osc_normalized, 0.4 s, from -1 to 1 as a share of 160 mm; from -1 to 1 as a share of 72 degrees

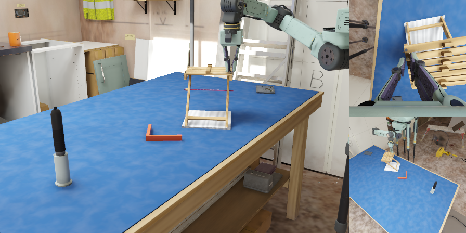R 584 186 227, 0 -4 -100, 95 31 -2, 12. Base. Camera -122 1554 529, 56 -77 -32, -81 -58 -1

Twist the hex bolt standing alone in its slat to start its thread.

[0.013, 0.010, -0.003, 0.004, 0.002, 0.369, 0.80, 0.000, 0.000, 0.000]
